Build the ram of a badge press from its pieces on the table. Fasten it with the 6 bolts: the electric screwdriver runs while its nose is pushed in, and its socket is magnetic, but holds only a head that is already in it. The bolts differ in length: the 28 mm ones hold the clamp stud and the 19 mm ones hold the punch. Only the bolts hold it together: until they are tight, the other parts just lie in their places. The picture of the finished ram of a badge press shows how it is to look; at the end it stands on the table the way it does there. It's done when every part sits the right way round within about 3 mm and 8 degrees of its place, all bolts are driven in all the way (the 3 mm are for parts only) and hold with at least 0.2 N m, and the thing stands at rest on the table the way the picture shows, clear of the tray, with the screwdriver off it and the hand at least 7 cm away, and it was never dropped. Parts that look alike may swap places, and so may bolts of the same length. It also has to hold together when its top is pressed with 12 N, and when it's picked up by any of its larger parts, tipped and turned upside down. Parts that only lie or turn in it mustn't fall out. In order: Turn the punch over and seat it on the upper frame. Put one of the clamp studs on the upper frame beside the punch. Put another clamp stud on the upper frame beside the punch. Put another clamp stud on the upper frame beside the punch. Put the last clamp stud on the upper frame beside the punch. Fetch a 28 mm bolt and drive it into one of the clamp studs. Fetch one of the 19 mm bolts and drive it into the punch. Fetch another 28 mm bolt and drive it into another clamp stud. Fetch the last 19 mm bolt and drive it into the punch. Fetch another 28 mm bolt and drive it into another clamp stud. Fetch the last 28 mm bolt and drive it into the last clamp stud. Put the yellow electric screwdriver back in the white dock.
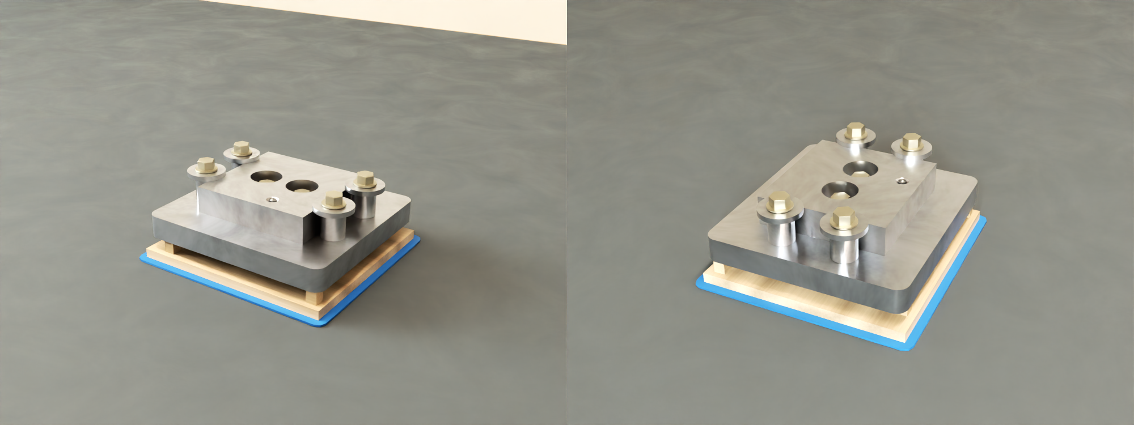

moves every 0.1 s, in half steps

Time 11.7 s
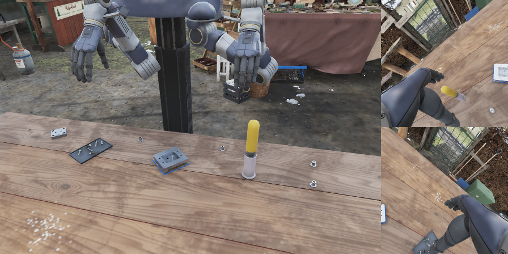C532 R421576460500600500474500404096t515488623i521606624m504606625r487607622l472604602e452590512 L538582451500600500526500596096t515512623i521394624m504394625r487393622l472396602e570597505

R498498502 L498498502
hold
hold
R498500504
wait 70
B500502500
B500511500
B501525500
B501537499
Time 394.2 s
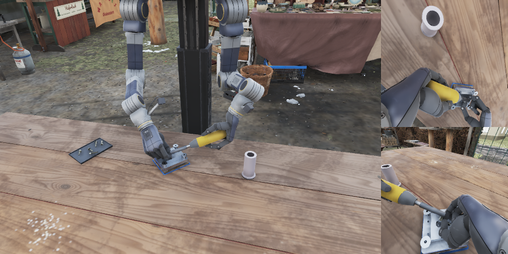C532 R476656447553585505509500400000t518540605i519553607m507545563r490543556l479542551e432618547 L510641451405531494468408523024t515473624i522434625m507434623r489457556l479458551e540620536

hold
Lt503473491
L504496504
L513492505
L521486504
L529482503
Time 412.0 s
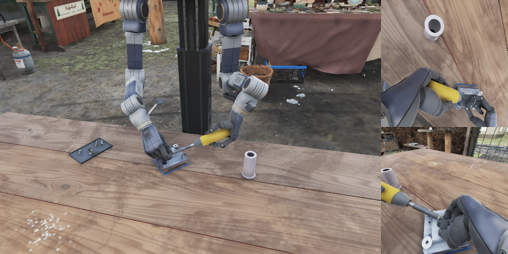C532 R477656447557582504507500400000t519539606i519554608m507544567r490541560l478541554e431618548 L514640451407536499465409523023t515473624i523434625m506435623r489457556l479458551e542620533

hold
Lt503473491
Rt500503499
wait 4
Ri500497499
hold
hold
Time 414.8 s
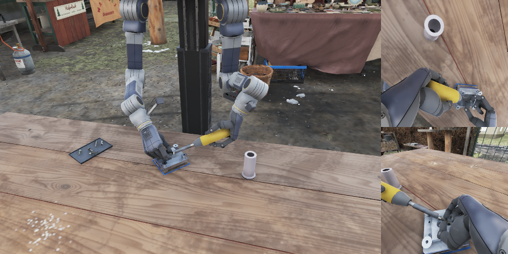C532 R477656448557582504507500400004t519533606i518560608m507544567r490541560l478541554e431618548 L514640451406535499465409523023t516473625i523434625m506435623r489457556l479458551e542620533

R494480501t499498500i499504500m500499503r500499503l500499503
R488474499500498500500i500501500m500499505r500499505l500499504
R479474494500496498500m499500505r500499505l500499504 L502496502
R471478489500494496500m499500504l500499503 L504494502
R462484486501492494500r500500502 L508490501
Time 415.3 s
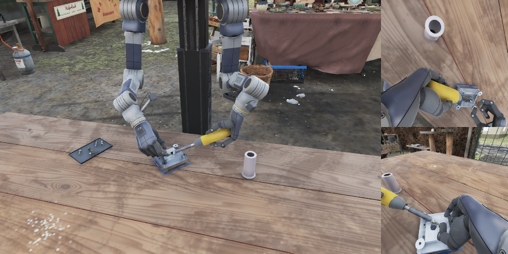C532 R472650446558581506510500400006t518532606i518562608m506544572r490540565l478539558e430618546 L515640451406535500466409523023t516473625i523434625m506435623r489457556l479458551e542620533

R458488483501490492500m500500502 L510486503
R454494481501488492500 L512478503
R456500481501488492500t500498500i500501500 L512470503
R456504481501488492500 L508462501496506498500
R458508483501490492500t500497500i500503500 L502456502491514495500
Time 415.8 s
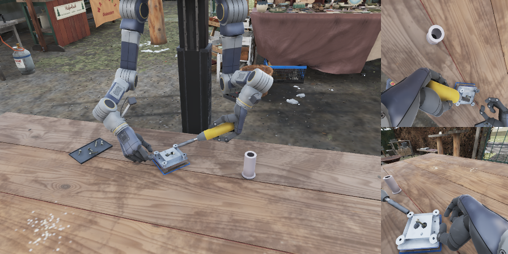C532 R459650440563576514522500402008t518531606i518563608m506544574r490540566l478539559e424614537 L518633451407536501465410526023t516473625i523434625m507435623r489457556l479458551e543620530

R464508486501492494500 L494454499483526490500
R475506489500494496500i499502500 L485456496476536485500e522496465
R487504493 L479460492472542483500
R496502498t500499500 L477464493470544483500
R498498502500500500500 L473466495468546482500
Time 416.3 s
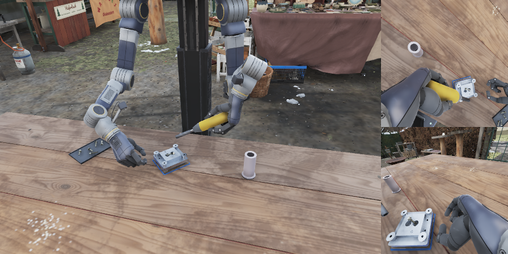C532 R455651438565574517525500403011t518529606i517565608m506544574r490540566l478539559e421611531 L513623450418553523468425559023t515473625i523434625m507435623r489457556l479458551e547619521

L471466495468546482500
L471468493470546481500
L471470493470544481500
L469470496468544482500
L470470497468544484500
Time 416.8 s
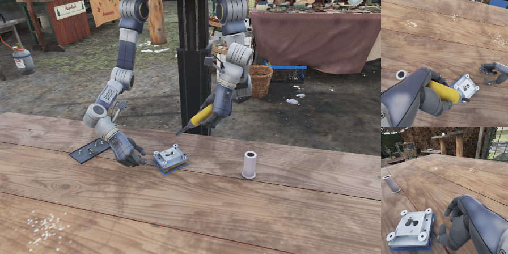C532 R455651438565574517525500403011t518528606i517565608m506544574r490540566l478539559e421611531 L507617449440573534486449585023t515473625i523434625m507435623r489457556l479458551e550616512

L470470497470544483500t504473491
L473470495470546481500
L473472497468546482500
L472476499468544482500
L470476501470544481500e510484469
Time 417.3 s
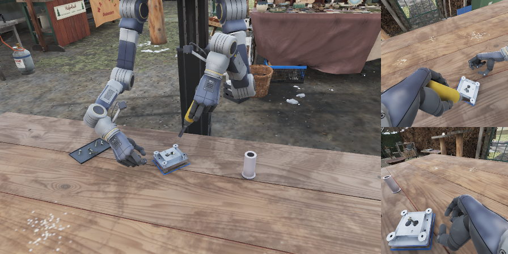C532 R455651438565574517525500403011t518528606i517565608m506544574r490540566l478539559e421611531 L500610447470591529519476595023t516473625i523434625m507435623r489457556l479458551e551613503

L470476501470546481500t502473491
L470478501470546481500m499514493
L470480501470546483500
L470482501470544483500
L472486503472542483500
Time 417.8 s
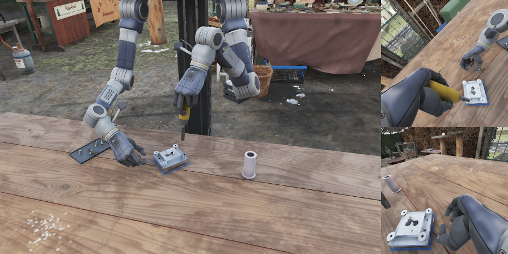C532 R455651438565574517525500403011t518528606i517565608m506544574r490540566l478539559e421611531 L492606446498600507559496581023t516473625i523434625m506435623r489457556l479458551e553609496

L478494503476534487500
L488504501483524492500
L494512501489514495500
L498516502
L500514502
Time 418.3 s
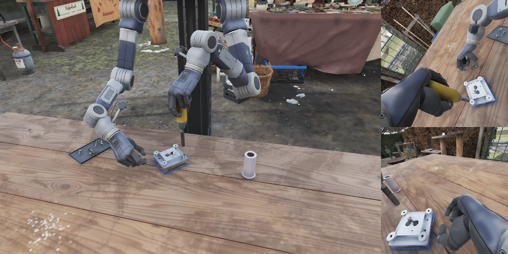C532 R455651438565574517525500403011t518528606i517565608m506544574r490540566l478539559e421611531 L489609445505600495571500570023t516473625i523434625m506436623r489457556l479458551e553609497

L500508502
hold
hold
L500496502500500500500
hold
hold
hold
hold
hold
Lt502473491
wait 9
Lt501473490
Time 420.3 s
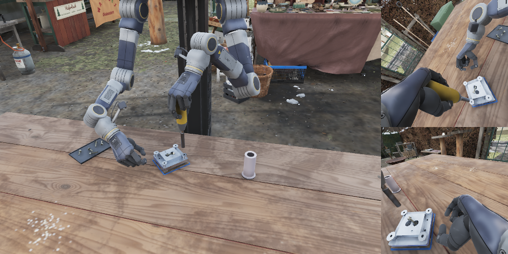C532 R455651438565574517525500403011t518528606i517565608m506544574r490540566l478539559e421611531 L489610445505600495571500571023t516473625i523434625m506436623r489457556l479458551e553610498

hold
hold
Lt502473491
hold
Lt503473491
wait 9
Lt504473491
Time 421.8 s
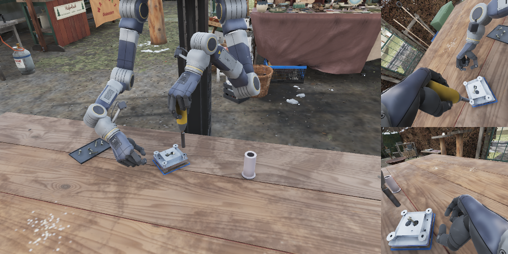C532 R455651438565574517525500403011t518528606i517565608m506544574r490540566l478539559e421611531 L489610445505600495571500570023t515473624i523434625m506435623r489457556l479458551e553610498

hold
hold
hold
hold
hold
Lt502473491
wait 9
Lm500513494
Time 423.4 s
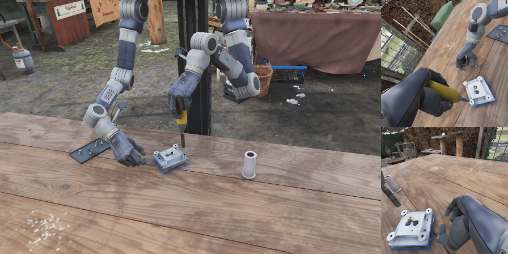C532 R455651438565574517525500403011t518528606i517565608m506544574r490540566l478539559e421611531 L489610445505600495571500571023t516473625i523434625m506436623r489457556l479458551e553610498

hold
hold
hold
hold
Lt502474491
hold
Li498514495
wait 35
Li498514496
hold
hold
hold
Lt501474491
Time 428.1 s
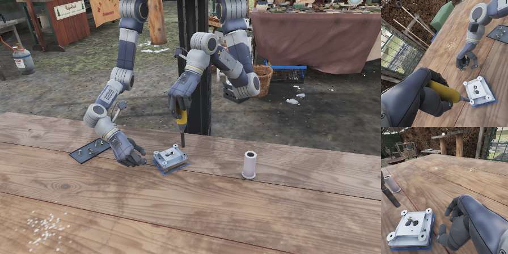C532 R455651438565574517525500403011t518528606i517565608m506544574r490540566l478539559e421611531 L489610445505600495571500571023t516473625i523434625m507436623r489457556l479458551e553610498

Li498513496
Lt502475492
Lm499513494
hold
hold
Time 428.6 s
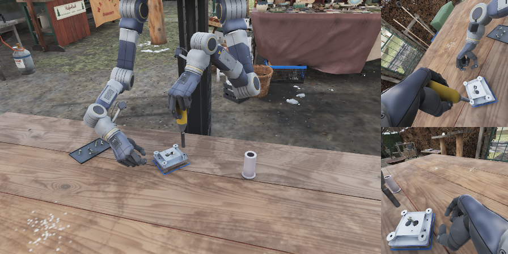C532 R455651438565574517525500403011t518528606i517565608m506544574r490540566l478539559e421611531 L489610445505600495571500571023t515473625i522434625m506436623r489457556l479458551e553610498

hold
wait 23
L500494502
L500490502
L502482502
L506472501500498500500i499513496
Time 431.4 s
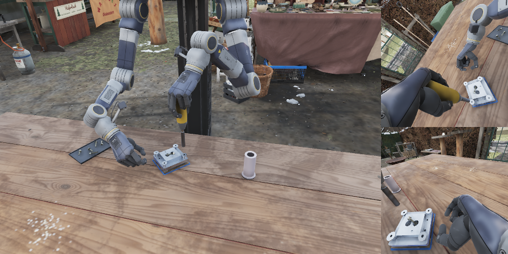C532 R455651438565574517525500403011t518528606i517565608m506544574r490540566l478539559e421611531 L489608445505600495571500571023t515474625i522434625m506436623r489457556l479458551e553609497

L518466496500492500500
L537466490500486500500
L554466484500480500500e520486486
L566470480500474498500
L574476477500470498500
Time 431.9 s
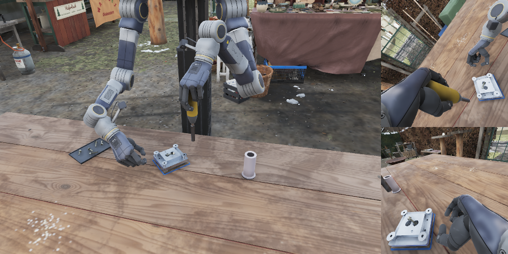C532 R455651438565574517525500403011t518528606i517565608m506544574r490540566l478539559e421611531 L499601442505600496562500579023t515474625i523434625m506436623r489457556l479458551e556606493

L576480477500470500500t502476492
L574484477500470500500
L572488480500470498500m500512494
L572492480500470498500t502475492
L576496477498470498500
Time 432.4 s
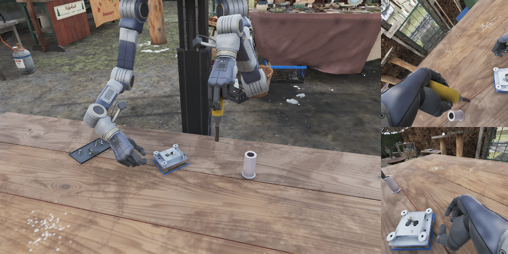C532 R455651438565574517525500403011t518528606i517565608m506544574r490540566l478539559e421611531 L521597435507600498534500594023t515474625i523434625m506436623r489457556l479458551e561606494

L578500477498470500500e521502512
L578502479500470500500
L574506481500472500500
L566510482500474498500
L551512486500478498500
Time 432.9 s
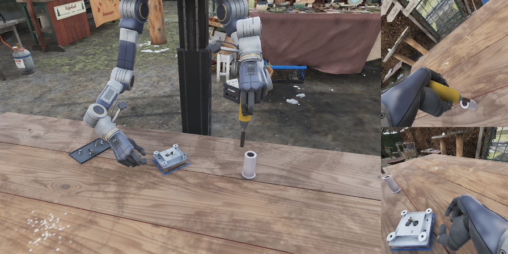C532 R455651438565574517525500403011t518528606i517565608m506544574r490540566l478539559e421611531 L540599429507600499510500599023t515474625i523434625m506436623r489457556l479458551e565607498

L533512490500486498500
L517510494500492500500
L508504499t503475492
hold
hold
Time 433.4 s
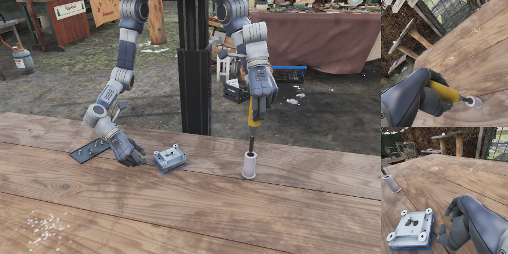C532 R455651438565574517525500403011t518528606i517565608m506544574r490540566l478539559e421611531 L547602427507600500500500600023t515474625i523434625m506436623r489457556l479458551e565608500

hold
hold
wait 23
L500498504
L500502504
L502514502500500502500
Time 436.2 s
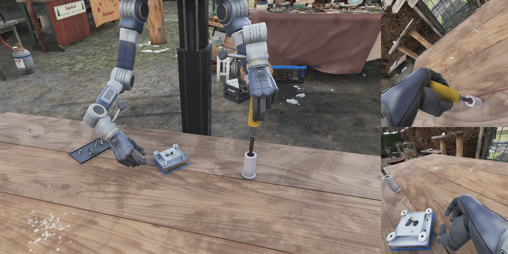C532 R455651438565574517525500403011t518528606i517565608m506544574r490540566l478539559e421611531 L547603427507600500500500600023t515474625i523434625m506436623r489457556l479458551e565608501

L504526502
L504536504500500502500
L501544506
L501550506
L501552506
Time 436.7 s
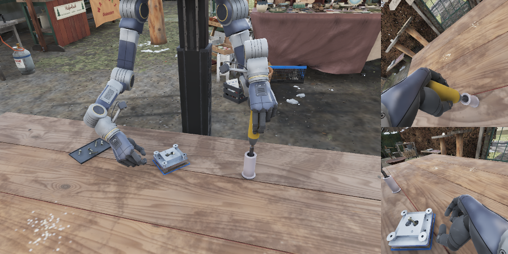C532 R455651438565574517525500403011t518528606i517565608m506544574r490540566l478539559e421611531 L548614427506600501500499600023t515474625i523434625m506436623r489457556l479458551e561613509

L498546504e488514534
L498536502
L498526500
L498518500
L498512502
